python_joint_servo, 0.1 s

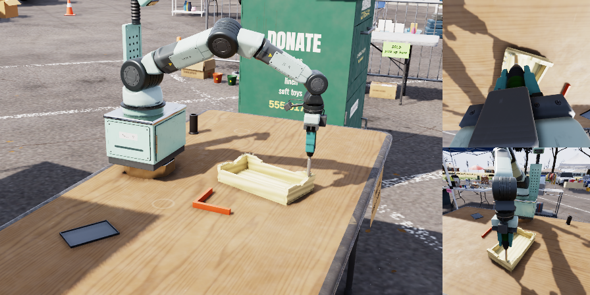R joints 9 60 31 68 -31 59 16, 611 46 174, 0 0 -100, 16 -99 0, 33. Camera 987 -1631 770, -37 87 -34, 92 39 2
arm.servo_j([0.149, 1.054, 0.535, 1.183, -0.541, 1.036, 0.274])
arm.gripper.move(0.033)

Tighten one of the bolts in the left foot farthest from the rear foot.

arm.servo_j([0.149, 1.058, 0.534, 1.187, -0.543, 1.027, 0.275])
arm.gripper.move(0.000)
